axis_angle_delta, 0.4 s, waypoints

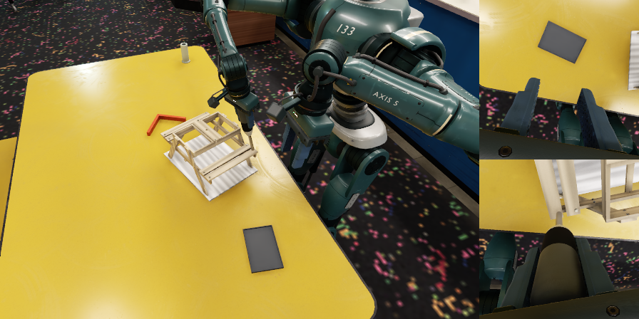R 350 -36 256, -22 -8 -97, 34 -94 0, 36. L 388 303 423, 13 -4 -99, 0 -100 5, 40. Base. Camera 667 712 885, -26 -66 -70, -93 37 0

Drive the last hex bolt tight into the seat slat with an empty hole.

right position: 2.3 0.7 -0.7; rotation: -0.31 0.95 -0.01 9.0; gripper: 0.0
left position: 0.0 0.0 0.0
base: 0.0 0.0 0.0
